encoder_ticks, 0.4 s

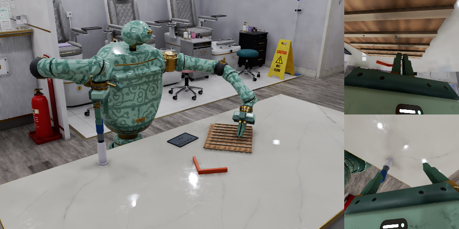R joints 148 64 -122 106 -108 116 -51, 465 -361 281, 0 0 -100, 76 -65 0, 110. L joints 89 61 -100 75 146 -53 118, 598 336 47, 31 -59 -75, 91 41 5, 6. Torso joints 238. Base. Camera 1684 -902 816, -75 55 -38, 59 80 0
3729,2775,655,3251,818,3362,1463,110,3066,2740,912,2906,3708,1444,3388,6,238,0,0,2048

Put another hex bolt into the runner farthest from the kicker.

3730,2775,655,3253,817,3362,1464,110,3055,2724,909,2918,3674,1497,3388,0,238,0,0,2048
